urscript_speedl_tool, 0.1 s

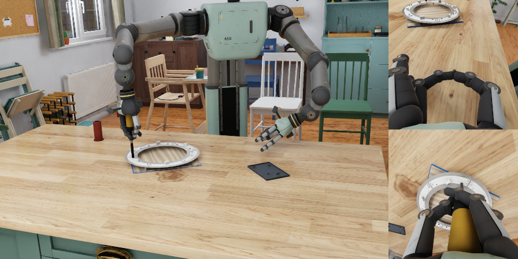R -258 499 1636, 8 99 -6, -66 10 75, 21, tips 0 -3 143, 23 -8 141, 0 36 147, -23 -10 140. L 260 572 1762, -86 49 13, 15 0 99, 0, tips 0 9 128, 23 -88 140, 0 -4 130, -23 -89 140. Base. Camera 622, -1 28 96, 100 4 0

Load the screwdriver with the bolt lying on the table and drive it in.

speedl(in_tool([0.001, 0.002, 0.021, 0.00, 0.00, 0.00]), a=5) # right
rq_move(243) # right
set_thumb([0.000, 0.000, 0.000]) # right
set_index([0.000, 0.000, 0.000]) # right
set_middle([0.000, 0.000, 0.000]) # right
set_ring([0.000, 0.000, 0.000]) # right
speedl(in_tool([0.000, 0.000, 0.000, 0.00, 0.00, 0.00]), a=5) # left
rq_move(255) # left
set_thumb([0.000, 0.000, 0.000]) # left
set_index([0.000, 0.000, 0.000]) # left
set_middle([0.000, 0.000, 0.000]) # left
set_ring([0.000, 0.000, 0.000]) # left
set_base([0.000, 0.000, 0.00])
